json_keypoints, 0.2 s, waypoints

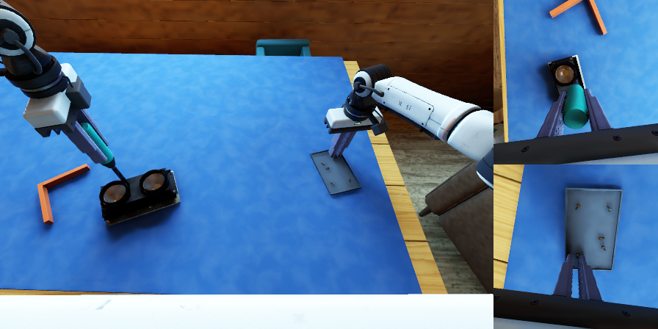R 586 -277 15, 0 0 -100, -13 99 0, 10. L 459 320 192, -1 0 -100, 97 24 -1, 33. Base. Head 0 56. Camera 140 -1 606, 56 0 -83, 0 -100 0
{"right": {"points": [585.3, -276.6, 135.1, 587.8, -291.4, 15.0, 583.8, -261.6, 15.1]}, "left": {"points": [460.2, 320.1, 312.1, 485.3, 326.6, 192.0, 433.5, 313.7, 192.3]}, "base": [0.0, 0.0, 0.000], "head": [-0.002, 0.977]}

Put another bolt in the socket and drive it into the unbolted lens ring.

{"right": {"points": [585.8, -275.5, 134.8, 588.4, -290.5, 14.8, 584.7, -260.6, 14.8]}, "left": {"points": [460.4, 319.8, 313.4, 469.4, 322.6, 193.4, 449.5, 317.7, 193.5]}, "base": [0.0, 0.1, 0.001]}
